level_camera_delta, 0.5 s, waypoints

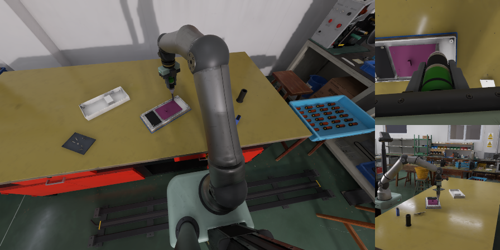R -97 490 618, 0 100 -1, 78 1 63, 37. Base. Camera 643, 0 83 55, 100 0 0

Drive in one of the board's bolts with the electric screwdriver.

R500503500500500500490
